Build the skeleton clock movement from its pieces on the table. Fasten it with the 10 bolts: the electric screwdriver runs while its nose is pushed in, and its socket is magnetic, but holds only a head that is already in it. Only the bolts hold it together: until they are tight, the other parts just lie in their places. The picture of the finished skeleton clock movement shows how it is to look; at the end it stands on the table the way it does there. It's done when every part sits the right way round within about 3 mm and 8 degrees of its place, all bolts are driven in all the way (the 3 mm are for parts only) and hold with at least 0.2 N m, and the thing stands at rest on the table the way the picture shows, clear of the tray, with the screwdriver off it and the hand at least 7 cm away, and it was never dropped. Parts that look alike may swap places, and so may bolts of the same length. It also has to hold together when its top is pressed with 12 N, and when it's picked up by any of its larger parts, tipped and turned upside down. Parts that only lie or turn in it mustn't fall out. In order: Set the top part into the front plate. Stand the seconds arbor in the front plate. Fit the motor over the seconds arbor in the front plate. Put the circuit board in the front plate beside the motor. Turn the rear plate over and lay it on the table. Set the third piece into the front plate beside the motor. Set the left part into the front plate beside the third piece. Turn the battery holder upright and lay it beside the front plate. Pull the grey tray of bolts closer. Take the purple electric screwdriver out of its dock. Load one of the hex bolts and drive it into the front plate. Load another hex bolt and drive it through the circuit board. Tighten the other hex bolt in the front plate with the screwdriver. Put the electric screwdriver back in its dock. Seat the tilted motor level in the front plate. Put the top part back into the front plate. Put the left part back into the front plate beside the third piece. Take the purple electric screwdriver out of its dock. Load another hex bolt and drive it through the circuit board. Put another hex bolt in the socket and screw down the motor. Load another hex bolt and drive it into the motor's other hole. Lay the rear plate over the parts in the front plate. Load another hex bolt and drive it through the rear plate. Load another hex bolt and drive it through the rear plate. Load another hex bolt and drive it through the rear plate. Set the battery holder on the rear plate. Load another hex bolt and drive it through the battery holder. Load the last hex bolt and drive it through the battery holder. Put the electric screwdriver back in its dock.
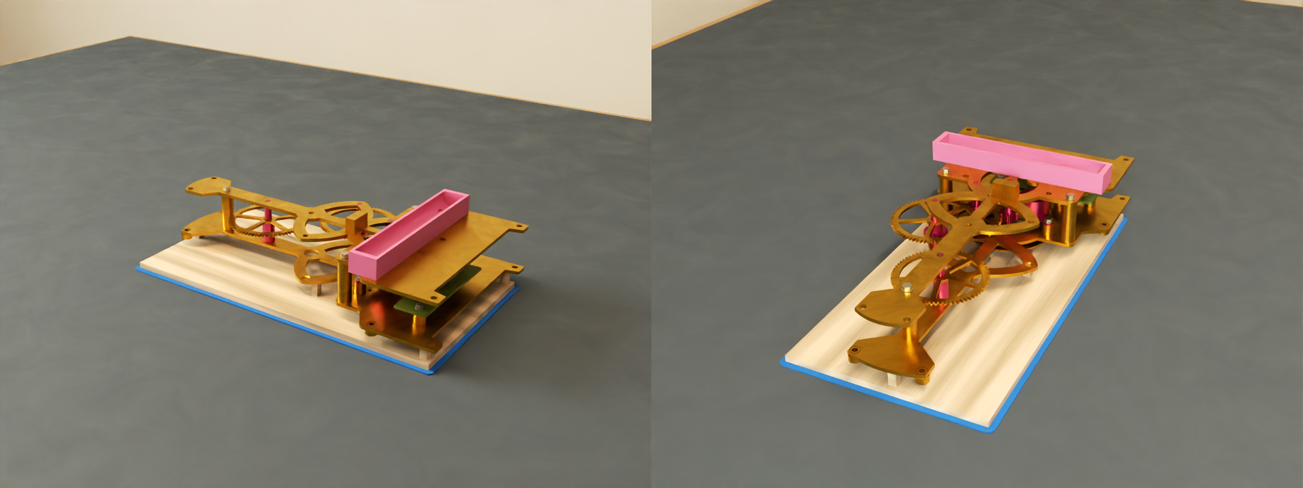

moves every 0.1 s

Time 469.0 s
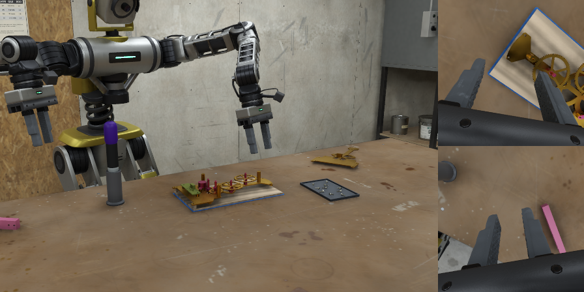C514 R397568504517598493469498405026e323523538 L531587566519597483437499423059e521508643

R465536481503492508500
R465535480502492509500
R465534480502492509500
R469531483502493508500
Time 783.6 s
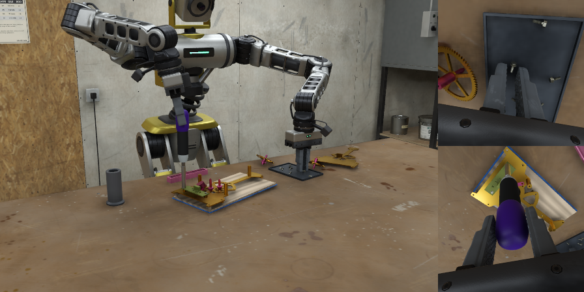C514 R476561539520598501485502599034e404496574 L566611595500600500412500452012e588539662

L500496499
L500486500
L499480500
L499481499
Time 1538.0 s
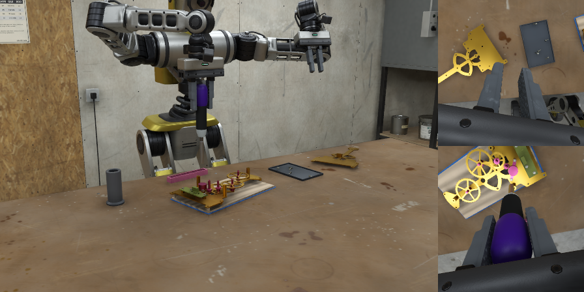C514 R489552543500600500412500452034e421495570 L579536624510590459403500476020e597523705

R496484502500499500500
R489475505500497500500
R475477510500495500500
R464483514500493500500
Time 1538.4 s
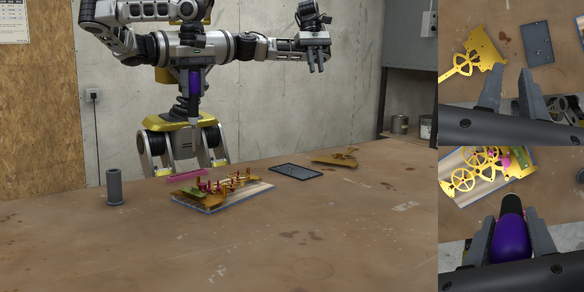C514 R481544546500600500415500447034e415492571 L579536624510590459403500476020e597523705

R459488516500492500500e458497511
R459490517500491500500
R460490516500491500500
R463491515501492500500
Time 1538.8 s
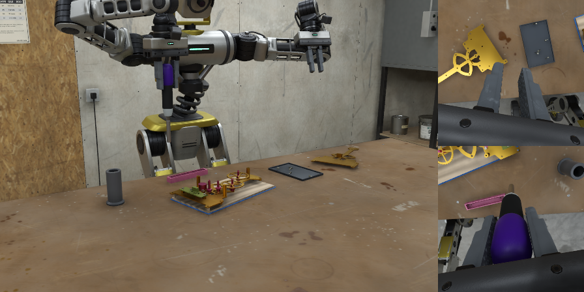C514 R464539553501600499423500437034e397493576 L579536624510590459403500476020e597523705

R468493513501494501500
R474494511500495501500
R481495508500496500500
R488497505500497500500
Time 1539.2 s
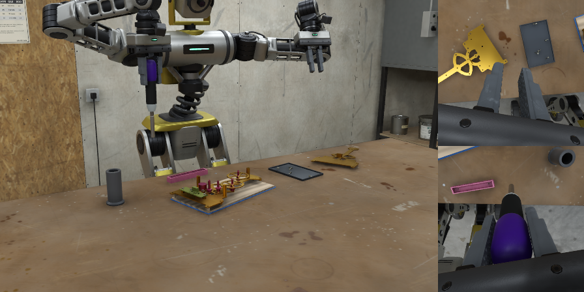C514 R453537557501600500427500431034e387496581 L579536624510590459403500476020e597523705

R494499503
R499499501
hold
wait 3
L500500500500500500504
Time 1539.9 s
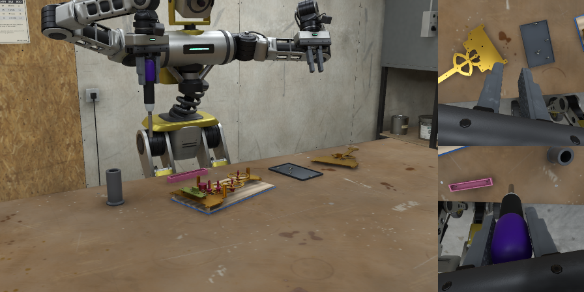C514 R453537558500600500428500431034e386496581 L579536624510590459403500476020e597523705

L505508502502497502500
L512521504504491504500
L518534506506486505500
L522541507508483506500
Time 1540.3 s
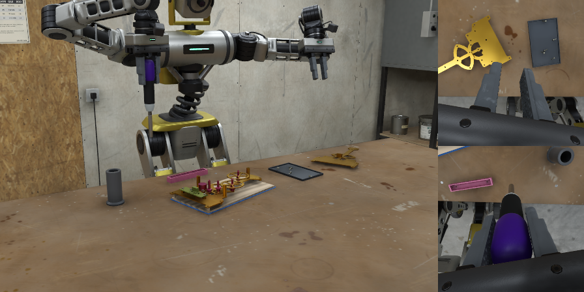C514 R453537558500600500428500431034e386496581 L584544626510593465406497465024e596524708

L523544508509481507500
L523545509509480507500
L522545509509480506500
L521544507508481506500
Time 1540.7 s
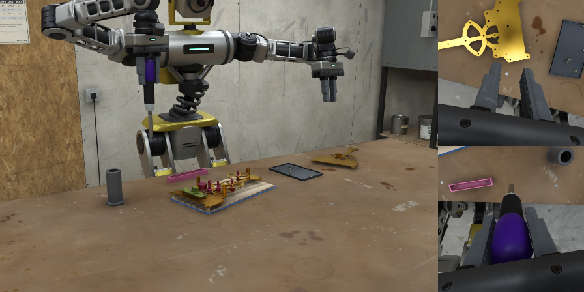C514 R453537558500600500428500431034e386496581 L593562629508597479419494442024e595528710

L520543507508481507500
L520541507508482507500
L517537506507484505500
L514532506506487504500
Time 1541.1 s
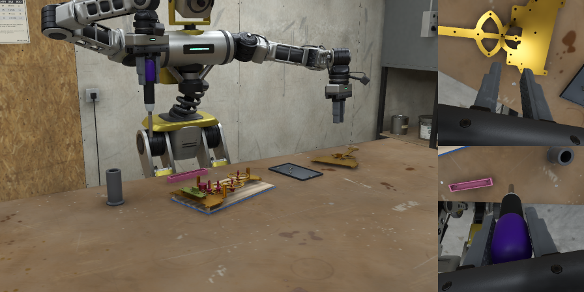C514 R453537558500600500428500431034e386496581 L602582632502600494441496419024e595532707

L509525505504491503500
L504519502502496501500
L501511501501499500500
L500504500
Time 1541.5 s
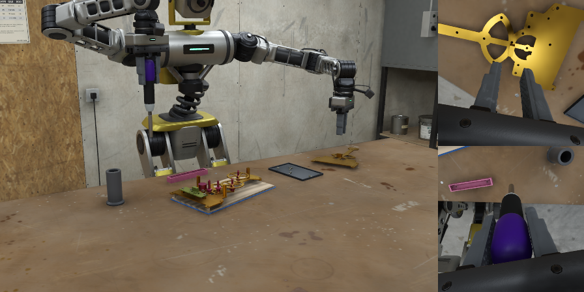C514 R453537558500600500428500431034e386496581 L605590633499600498448498415024e595535706

hold
hold
hold
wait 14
L500505500500500500495
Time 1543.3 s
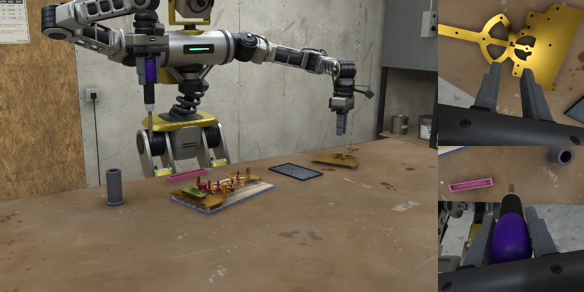C514 R453537558500600500428500431034e386496581 L605591633499600498448498415024e595535706

L500516500
L499526501500499501500
L498528501
L499523501
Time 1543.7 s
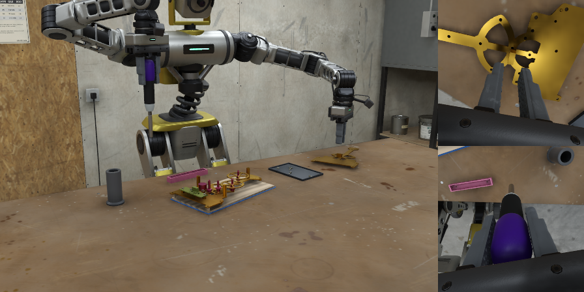C514 R453537558500600500428500431034e386496581 L604600633498600498449498414019e594538705

L500517500
L500511500
L500505500
L500501500
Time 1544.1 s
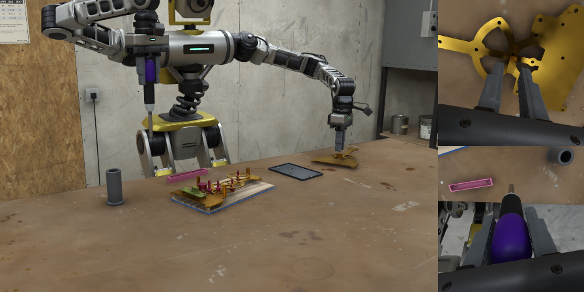C514 R453537558500600500428500431034e386496581 L604605633498600498449498414019e594539705

hold
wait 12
L500503500
L500510500
L500513500
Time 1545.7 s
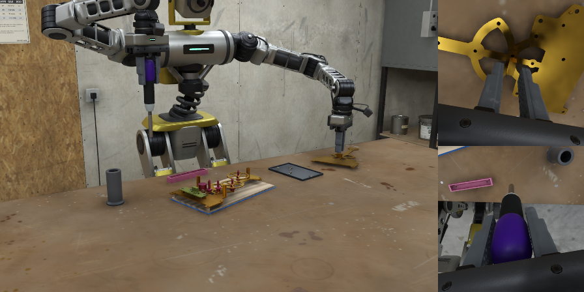C514 R453537558500600500428500431034e386496581 L604607633498600498449498414019e594540705

L500512500
L500508499
hold
hold
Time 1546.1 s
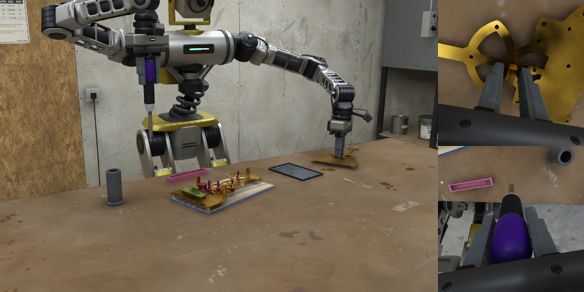C514 R453537558500600500428500431034e386496581 L604611633498600498449498414019e593541704

L500500500500500500481
hold
hold
hold
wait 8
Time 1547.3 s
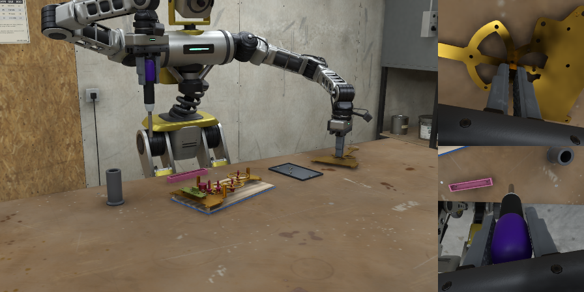C514 R453537558500600500428500431034e386496581 L604610633498600498449498414007e593541704

L500492500
L500477500
L501461498
L500453499
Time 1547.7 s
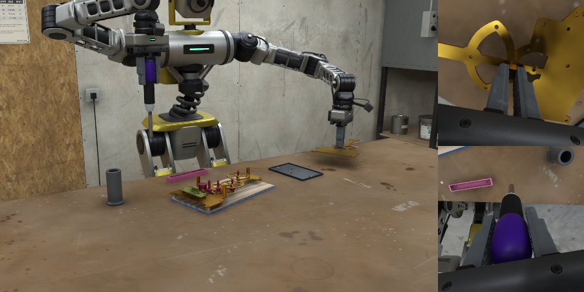C514 R453537558500600500428500431034e386496581 L604599633498600498449498414007e594539705

L500455500
L500462501
L500470500
L500477500
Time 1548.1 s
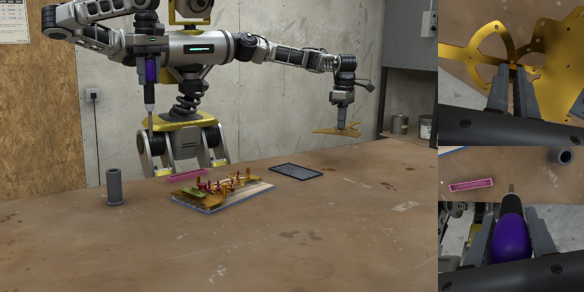C514 R453537558500600500428500431034e386496581 L604585633498600498449498414007e595534705

L499486500
L500494500
hold
hold
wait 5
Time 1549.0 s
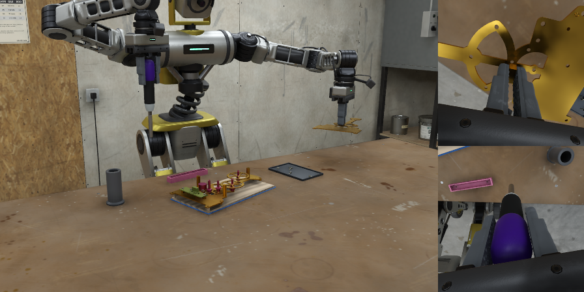C514 R453537558500600500428500431034e386496581 L604582633498600498449498414007e595533705

R498499501 L499499498 B500500493
R492499501500502500500 L497499492499502500500 B500500481
R483499502500504500500 L493498482499504500500 B500500466
R477499504500505500500 L489498475500505500500 B500500453
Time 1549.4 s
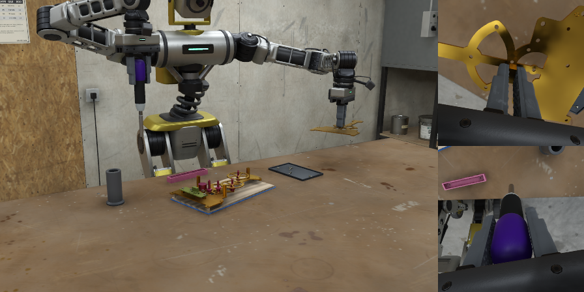C514 R443537559500600500422500437034e378498588 L600582622498600498442497419007e597535695

R476499506500506500500 L487498473500506500500e499505473 B500500442
R479499507501506500500 L488498477500505500500 B500500434
R483499507501504500500 L489498482499504500500 B500500429
R488499506500503500500 L490499488499503500500 B500500428
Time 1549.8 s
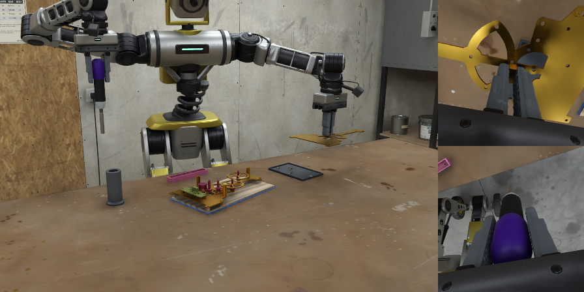C514 R412538570500600500408500460034e356502613 L580582589497600499422498437007e595537660

R493499505 L494499493499502500500 B500500429
R499499502 L499499499 B500500434
R504499498500499500500 L504499504500499500500 B500500442
R509498494500497500500 L509499508500497500500 B500500452
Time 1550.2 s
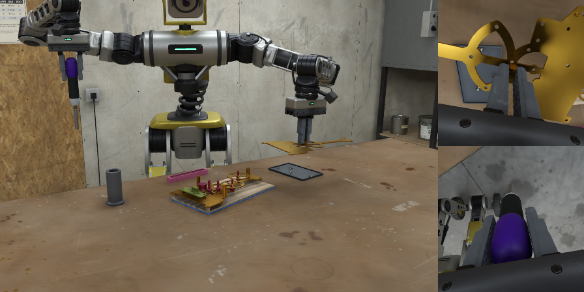C514 R391538585500600500402500480034e345503637 L559582567498600500411498455007e588537634

R512498490500496500500 L515499512500496501500 B500500464
R516499487500495500500 L519499516499495501500 B500500479
R519499485500495500500e511486482 L523499518499494500500
R519499485500495500500 L523499518500495500500
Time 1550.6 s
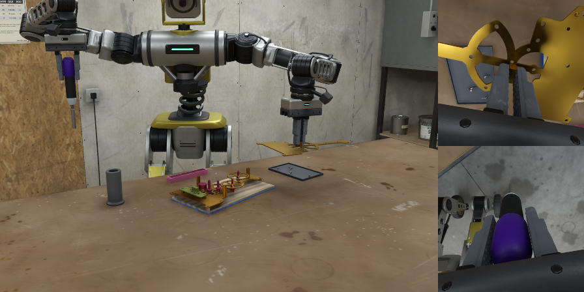C514 R389538586500600500402500482034e346499640 L557582566497600499410497456007e589535633

R515498488500496500500 L517498514500496501500
R508499494500497500500 L509498509
L503499503500499500500
R500499500 L500499501
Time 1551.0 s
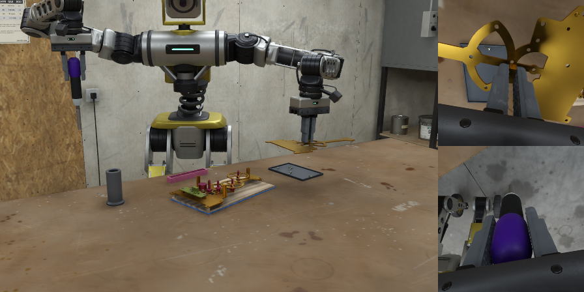C514 R395537582500600500403500476034e349496635 L564582571497600499413497451007e592533639

R500499500
hold
R500499500
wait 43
L492499497500499500500
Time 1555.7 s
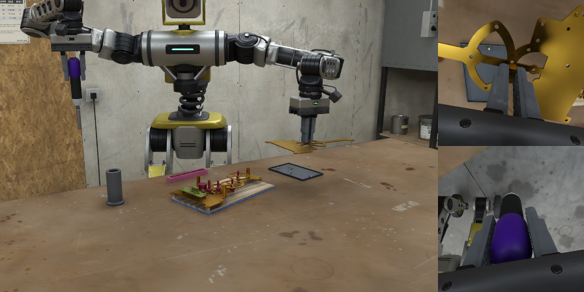C514 R395537581500600500403500476034e349496635 L564582571497600499413497451007e592533639

L477499491501497499500
L464499485502496497500
L456500481502495497500
L453501480502495497500
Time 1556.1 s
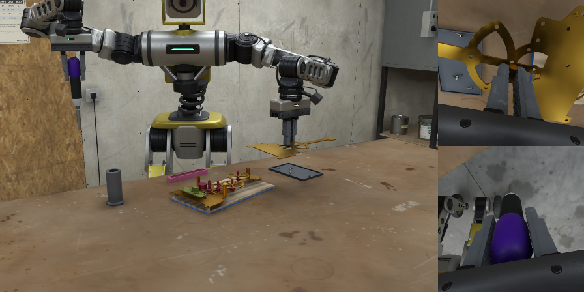C514 R395537581500600500403500476034e349496635 L547582564501600502417502445007e585538627

L452500480502495497500
L451498479501494497500e466498461
L450498480501494497500e465488462
L451498480502495497500e462488464
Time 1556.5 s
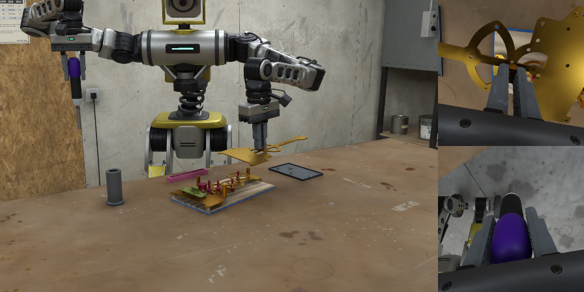C514 R395537581500600500403500476034e349496635 L526582555506600506422508438007e570538610

L452500481502495497500e459488467
L453500480502494497500
L453498479501494497500
L456499482501495497500
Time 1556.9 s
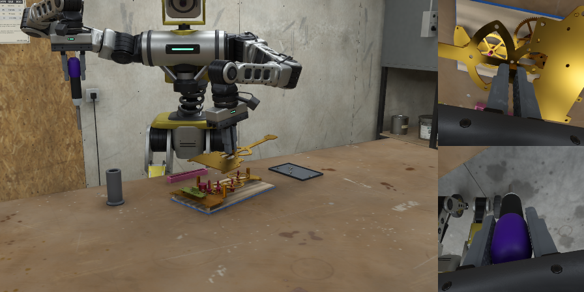C514 R395537581500600500403500476034e349496635 L506583547510599511428515432007e550534596

L462500485501496497500
L473505491501497498500
L486509495
L495510498
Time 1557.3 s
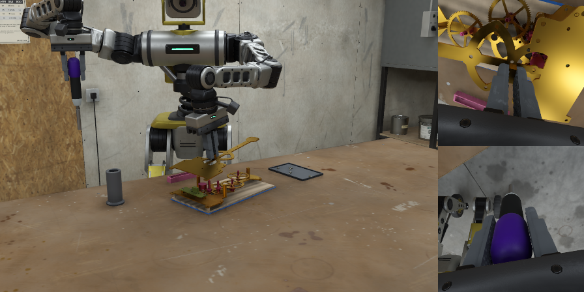C514 R395537581500600500403500476034e349496635 L496586543513598513431518430007e535533592

hold
hold
hold
L500498501500499500500
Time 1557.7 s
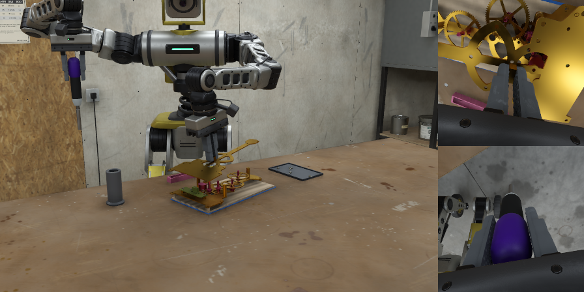C514 R395537581500600500403500476034e349496635 L496586543512598512431517430007e534534592

hold
L500499500
hold
hold
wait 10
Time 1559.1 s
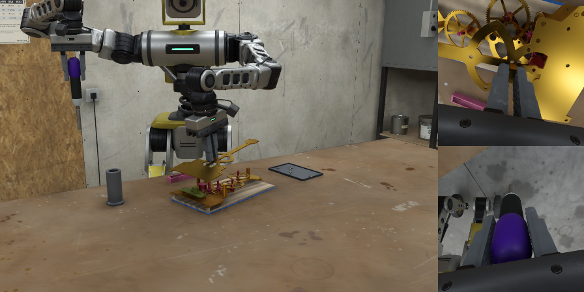C514 R395537581500600500403500476034e349496635 L496586543512598513432518429007e534534592

L500502500
L501511501
L501517502
L501517501
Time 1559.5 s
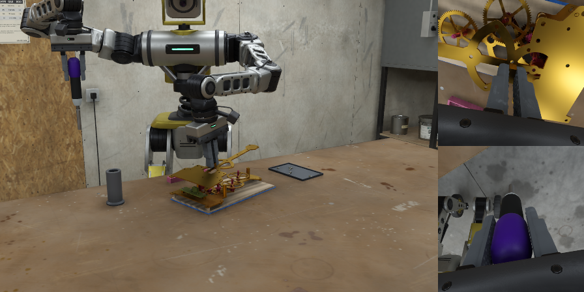C514 R395537581500600500403500476034e349496635 L496592543512598513432518429007e534536593

L501513500
L500509500
L500505500
hold
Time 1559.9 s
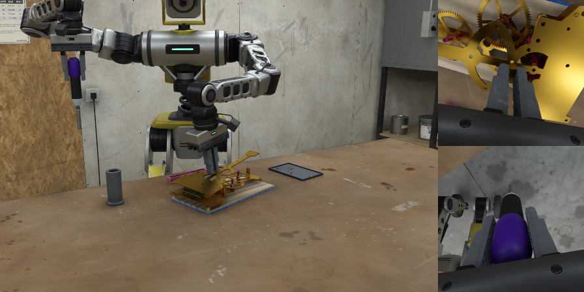C514 R395537581500600500403500476034e349496635 L496596543512598513432518429007e534538593

L500499500
hold
hold
hold
L500499500
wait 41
L500499499
L501500499
hold
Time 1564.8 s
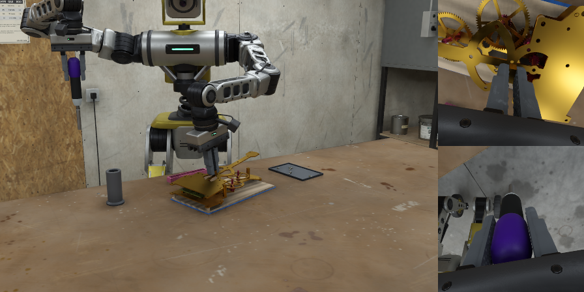C514 R395537581500600500403500476034e349496635 L496596543512598513432518429007e534538593

L501500500
L500500500
L500501500
L499501500
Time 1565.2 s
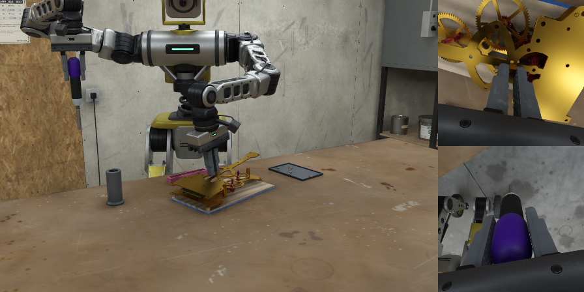C514 R395537581500600500403500476034e349496635 L496597543512598512432517429007e534538593

L499502500
hold
hold
hold
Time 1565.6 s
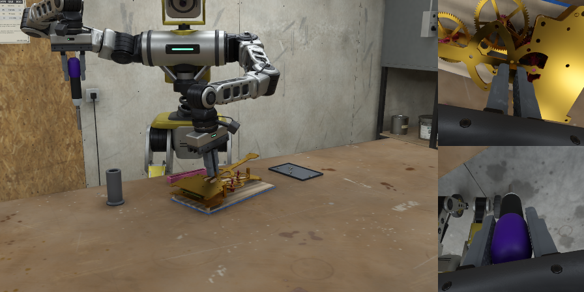C514 R395537581500600500403500476034e349496635 L496597543512598512432517429007e533539593

hold
hold
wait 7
L499499500500499500500
L499498500
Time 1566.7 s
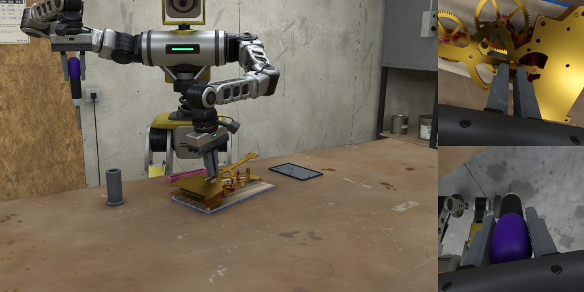C514 R395537581500600500403500476034e349496635 L496597543512598513432518429007e533539593

hold
L499498500499500501500
L500499500498500502500
L500499500497500502500
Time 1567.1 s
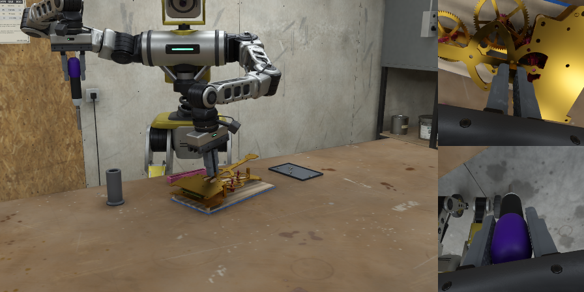C514 R395537581500600500403500476034e349496635 L496597543511599511432515428007e534539594

L500499500497500503500
L500500500497500503500
L501500501498500503500
L501500501498500502500
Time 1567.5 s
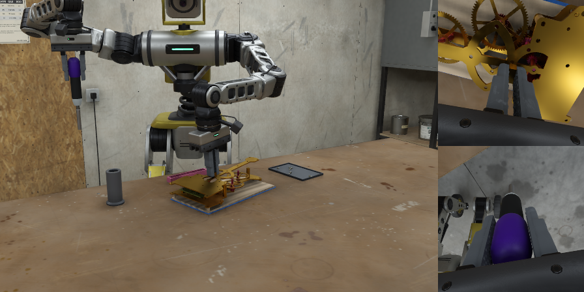C514 R395537581500600500403500476034e349496635 L496597543507600507431510428007e538540595

L500500500497500502500
L500500500497500502500
hold
hold
